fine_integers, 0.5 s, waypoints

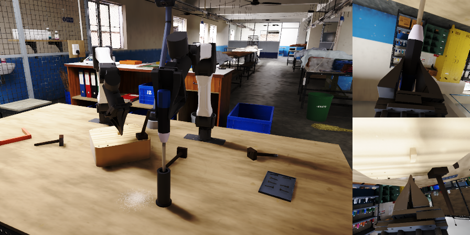R 386 49 866, 28 53 -80, -88 47 0, 0. L 584 335 1031, 89 6 -44, -7 100 0, 33. Camera 1135 604 1220, -88 -37 -30, -39 92 2
38649,4906,86645,-13092,21976,4405,0,58393,33454,103149,-736,20278,402,3349

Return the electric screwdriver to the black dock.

38650,4911,86644,-13114,21990,4405,0,58407,33457,98397,-736,20278,402,2348
